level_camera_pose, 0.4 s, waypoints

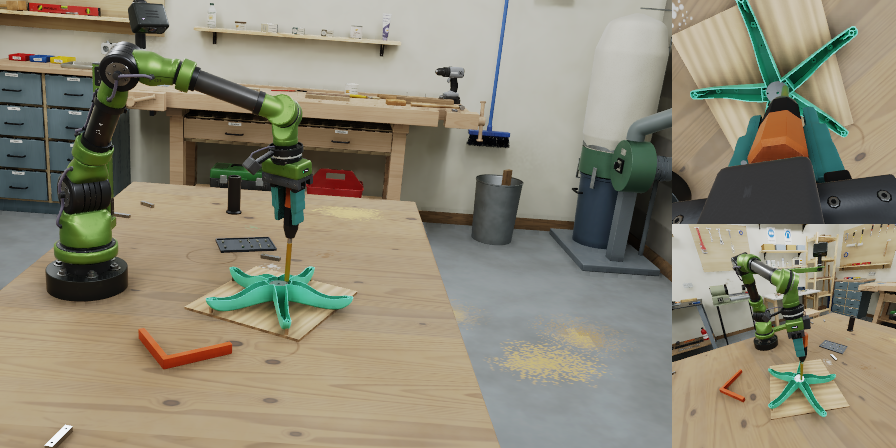R -68 419 1371, 9 99 12, 81 0 -58, 36. Camera 626, 2 30 95, 100 -7 0
R483605593509599512581500442036

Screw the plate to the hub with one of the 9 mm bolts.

R483604593509599513581500442026
